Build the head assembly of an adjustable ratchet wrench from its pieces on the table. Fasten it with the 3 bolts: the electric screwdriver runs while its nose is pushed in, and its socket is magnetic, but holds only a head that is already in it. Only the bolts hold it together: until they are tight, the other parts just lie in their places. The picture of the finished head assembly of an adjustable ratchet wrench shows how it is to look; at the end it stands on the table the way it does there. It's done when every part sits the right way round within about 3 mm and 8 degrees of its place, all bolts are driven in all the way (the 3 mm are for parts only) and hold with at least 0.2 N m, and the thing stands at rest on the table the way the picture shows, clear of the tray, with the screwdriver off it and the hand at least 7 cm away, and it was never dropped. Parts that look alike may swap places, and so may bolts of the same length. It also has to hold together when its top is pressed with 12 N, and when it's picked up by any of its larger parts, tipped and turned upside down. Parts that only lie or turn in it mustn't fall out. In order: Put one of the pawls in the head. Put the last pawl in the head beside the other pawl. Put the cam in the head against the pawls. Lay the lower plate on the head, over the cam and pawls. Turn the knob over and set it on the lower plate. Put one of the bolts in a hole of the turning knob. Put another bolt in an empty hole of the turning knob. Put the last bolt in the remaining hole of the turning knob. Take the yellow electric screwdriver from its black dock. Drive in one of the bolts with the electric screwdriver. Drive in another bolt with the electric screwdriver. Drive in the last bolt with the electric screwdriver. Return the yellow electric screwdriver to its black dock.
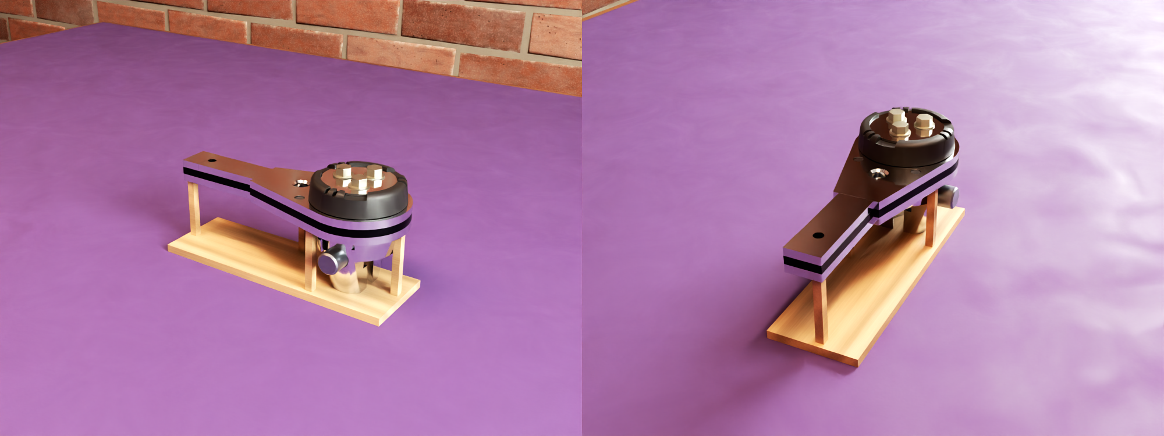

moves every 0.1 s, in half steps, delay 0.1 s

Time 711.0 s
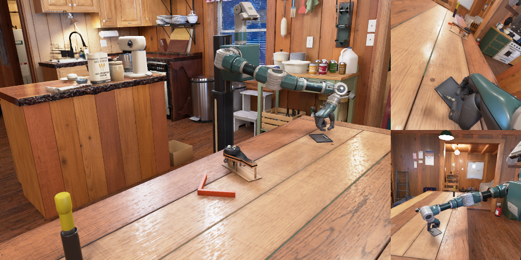C518 R659634634507599485408500461006t517532606i518562608m506544574r490540566l479539560e601569672

R500512503
R497502503
hold
R497498503
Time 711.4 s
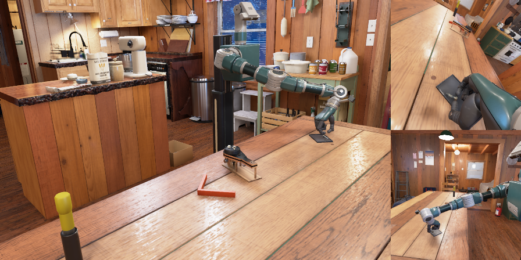C518 R659635634507599484408500461006t517532606i518562608m506544574r490540566l479539560e602570673

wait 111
R497500503
R496504501
R497506500
R496506498
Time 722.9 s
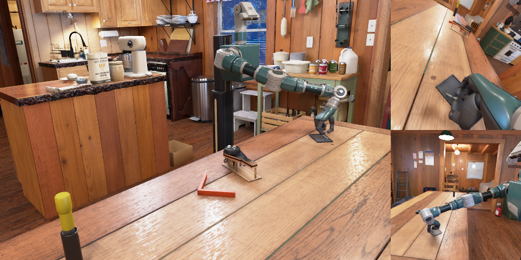C518 R659636633507599484408500461006t517532606i518562608m506544574r490540566l479539560e602571673

R494508500
R492508500497502500500
R493508498
R493506498500500500500
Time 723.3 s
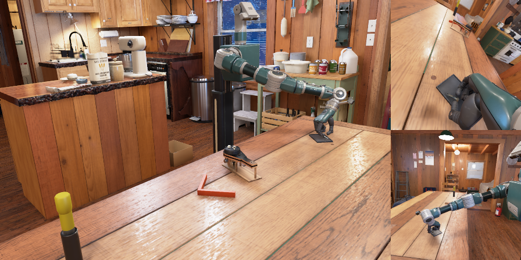C518 R658638633507598483407500462006t517532606i518562608m506544574r490540566l479539560e601572673

R494506500
R496504498
R497502500
R497502500
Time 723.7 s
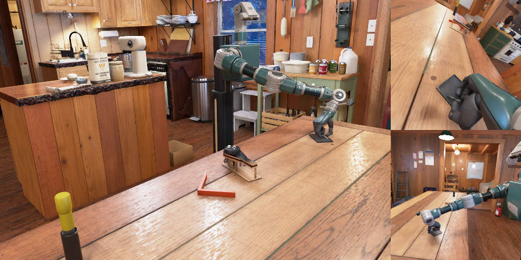C518 R657640632507598484408500462006t517532606i518562608m506544574r490540566l479539560e601572673

hold
R498502504
R498502504
R497498503
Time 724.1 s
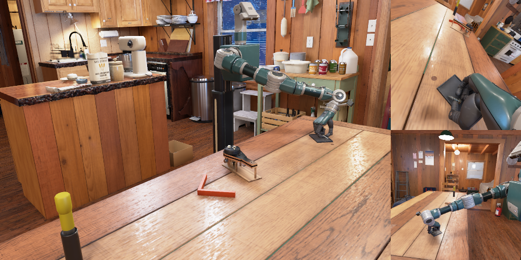C518 R657640632507598484408500462006t518533606i518562608m506544574r490540566l479539560e601572674

hold
hold
R500498503
hold
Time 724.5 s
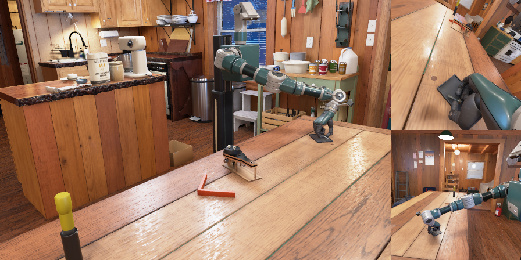C518 R657640631507598484408500462006t517532606i518562608m506544574r490540566l479539560e601572674

hold
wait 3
R497500503t500501500i500499500
R494500503t501504499i501497499m500500498r500500499l500500498
R493500501t501505498i501495498m500500497r500500497l501500497
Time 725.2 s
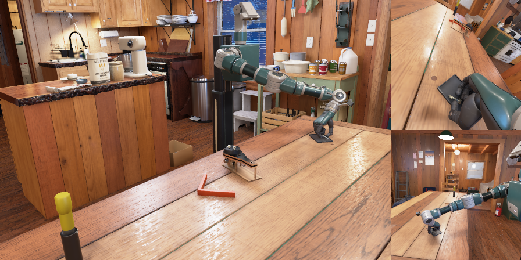C518 R657640631507598484408500462004t518533606i518561608m506544574r490540566l479539559e601572673

R492502500m500500497
R493500501t500503499m500500497r500500497l501501497
R493500501t499497502i499502502m500500502r500500502l500500502
R494500503m500500502r500500502l500500502
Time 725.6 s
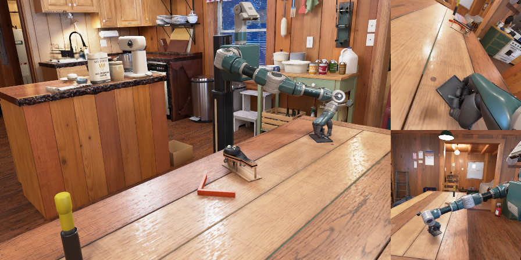C518 R656640631507598484408500462000t518537605i519558606m506544571r490540563l479540556e600573672

R493500501l500499502
R494500500m500500502r500500502l500500501
Rl500500501
R498502504
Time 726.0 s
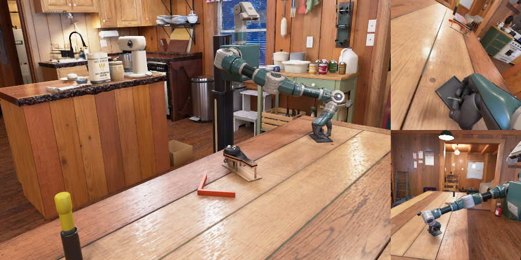C518 R655641631507598484408500462003t517534606i518560608m506543574r490540566l479539559e599573671

hold
R498500504
hold
Rt500499501
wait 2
Re504530524
Rt500502501i501497500
R496506504t500505500i501495500
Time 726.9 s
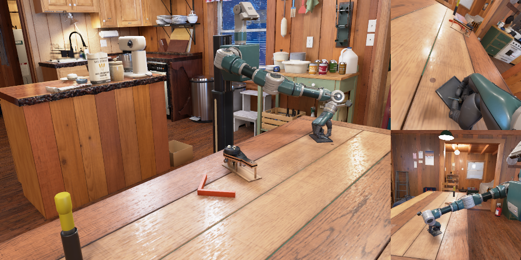C518 R655641631507599484408501462003t518534607i518560608m506543574r490540566l479539559e598577673

R499506501i501495500
Ri500495500
Rt500497499i500499499
Rt500500498i500497498m500500499r500500499l500500499
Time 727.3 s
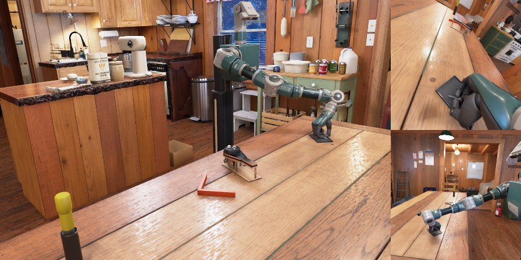C518 R655641631507598484408500462000t517538607i519555608m506543574r490540566l479539559e599577674

Rt501503497i501496497m500500497r500500497l501500497
Rt501503499
Rt501504499m500500497r500500497
Rm500500497r500500497l501500498
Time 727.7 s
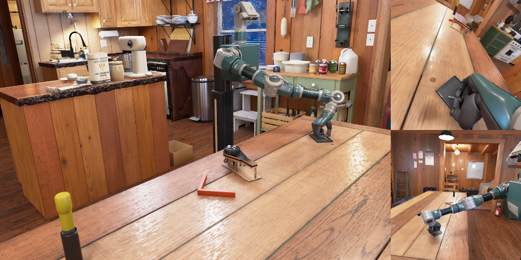C518 R655641631507598484408500462000t517538605i519554607m506543572r490540563l479539557e599577674

Rm500500497l500500498
Ri501496499m500500497r500500497l500500498
Rm500500497r500500497l500500498
Ri500496499m500500497l500501498
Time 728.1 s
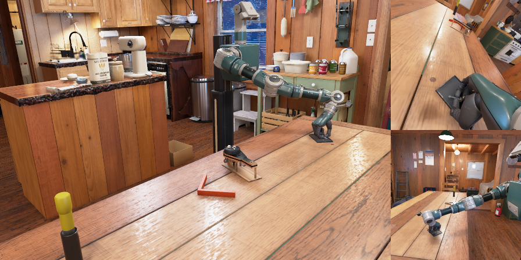C518 R655641631507598484408500462000t518538605i520554607m507544568r490540560l479539555e599577674

Rt501504499m500500497r500501497l500501498
Rm500500497l500501498
Rm500501498
Rr499501499l500501499
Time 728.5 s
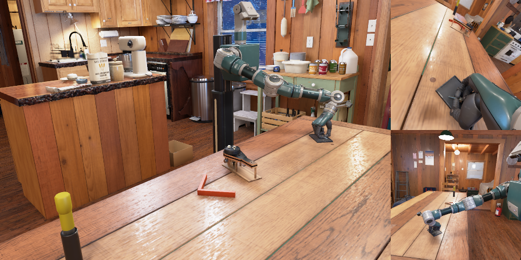C518 R655641630507598484408500462000t518538605i519554607m507544564r490541557l479540552e599577674

Rm500501499
Rr499502499l500501499
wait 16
Ri501496498
hold
hold
hold
hold
hold
hold
hold
hold
hold
hold
hold
hold
hold
R498500504
R498496504e502492496
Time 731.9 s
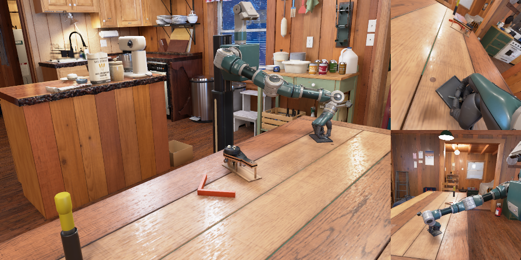C518 R655641631507598484408500462000t518538605i519554607m507545563r490543556l478542551e599577674

R499486501
R497472497500498500500
R493460490504492502500e489482474
R491450479507484504500
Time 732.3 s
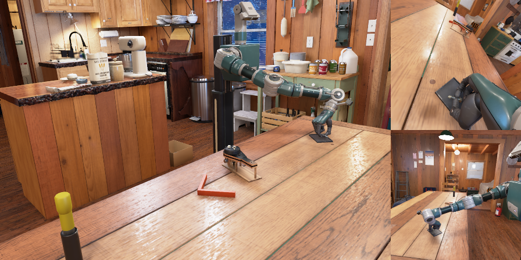C518 R655636629507599485409500459000t518538606i519554607m507545563r490543556l478542551e597575669

R487442466508476506500
R486440456513468507500
R483440447515462510500
R483444442515458513500
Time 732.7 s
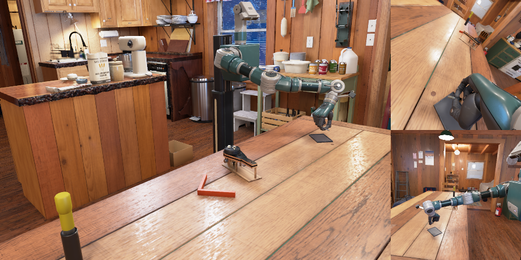C518 R652624620503600495420500440000t518538606i519554607m507545563r490543556l478542551e591568661

R483446442515454513500
R484450446512454513500
R480456453511454514500e481466474
R477464464509454519500
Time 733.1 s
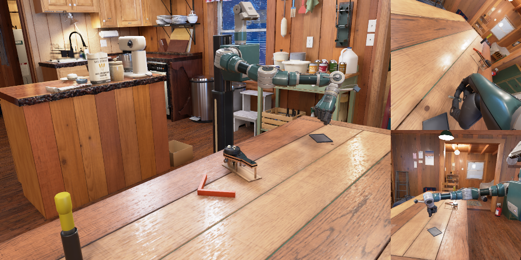C518 R648614608493600505445500417000t518538606i519554607m507545563r490543556l478542551e586561654

R475472474509454519500
R474482484507456519500
R469488488504456518500
R468488492504454518500
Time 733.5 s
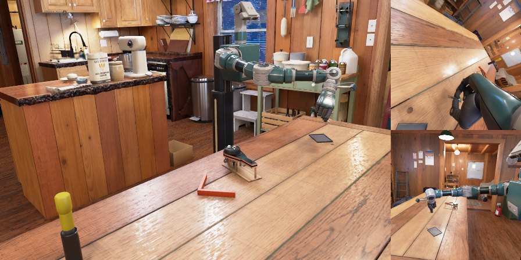C518 R641609603477597505476499403000t518538606i519554607m507545563r490543556l478542551e578558649

R468488492504454521500e457486475
R469490494501456521500
R469488499499456520500
R467486503498454518500
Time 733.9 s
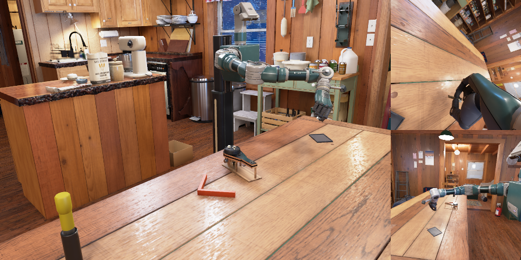C518 R634607601462592496510499400000t518538606i519554607m507545563r490543556l478542551e568556644

R462482509497456520500
R460478519494456520500
R458474529492456518500
R454472538492454518500
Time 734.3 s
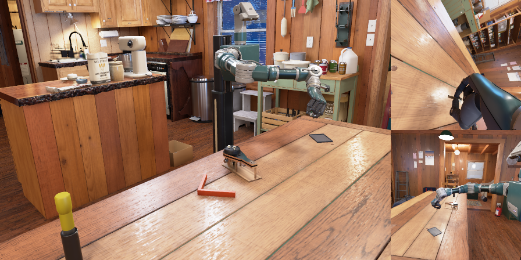C518 R625602604453585477542499409000t518538606i519554607m507545563r490543556l478542551e554553639

R454468541490456518500e431474488
R455468543488458517500
R459470541490460515500
R464478537490466512500
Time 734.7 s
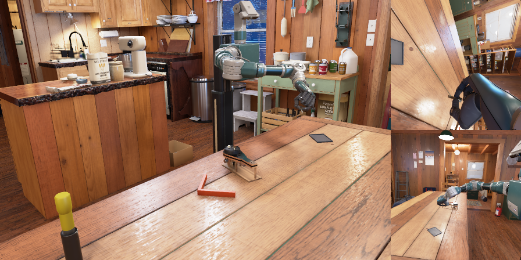C518 R615595612454577455569499428000t518538605i519554607m507545563r490543556l478542551e539548637

R472482529491474508500
R482490522494484506500
R491494514497492503500
hold
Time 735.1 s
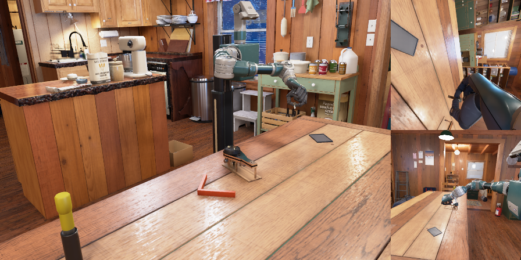C518 R611593616458572445579499438000t518538605i519554607m507545563r490543556l478542551e532547637

R500498503501498501500
hold
hold
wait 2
B502495496
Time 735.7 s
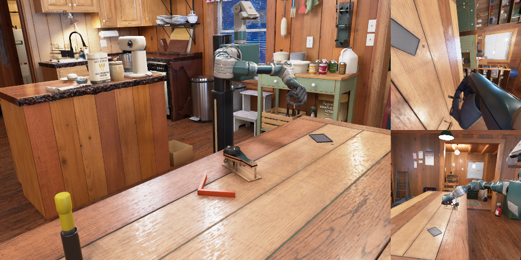C518 R611593616458572445579500439000t518538605i519554607m507545563r490543556l478542551e532547637

B505487489
B509477481
B512469474
B515462468
